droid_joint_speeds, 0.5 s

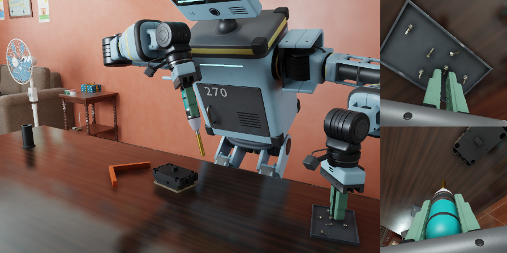R joints 126 7 -82 86 -85 79 125, 497 102 226, 6 33 -94, -69 -67 -28, 35. L joints 97 78 -81 104 -98 78 -26, 442 469 21, 0 0 -100, -78 -62 0, 10. Torso joints 363. Base. Camera 1237 604 414, -80 -55 -25, -57 82 -1

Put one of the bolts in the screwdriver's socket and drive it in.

[0.00, 0.00, 0.00, 0.00, 0.00, 0.00, 0.00, 1.00, -0.02, -0.01, -0.01, -0.01, -0.01, -0.03, 0.00, 0.91, 0.000, 0.000, 0.000, 0.000]
